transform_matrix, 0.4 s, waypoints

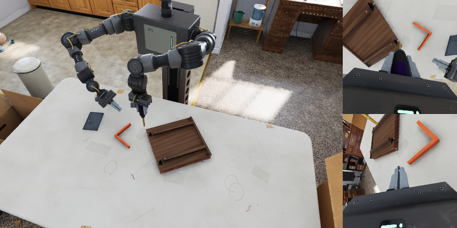R 487 -111 116, 0 81 -58, 73 -40 -55, 2. L 543 107 270, 0 1 -100, 0 -100 -1, 33. Base. Camera 1174 589 1166, -58 -28 -76, -45 89 1
right matrix: 0.680 0.733 0.004 0.487 0.425 -0.399 0.812 -0.111 0.597 -0.550 -0.583 0.116; gripper: 0.002
left matrix: 1.000 -0.003 0.004 0.543 -0.003 -1.000 0.007 0.107 0.004 -0.007 -1.000 0.270; gripper: 0.033
base: 0.000 0.000 0.000

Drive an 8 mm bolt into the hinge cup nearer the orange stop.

right matrix: 0.127 0.992 0.004 0.472 0.299 -0.042 0.953 -0.050 0.946 -0.120 -0.301 0.126; gripper: 0.004
left matrix: 1.000 -0.005 0.001 0.503 -0.005 -1.000 0.004 0.029 0.001 -0.004 -1.000 0.284; gripper: 0.000
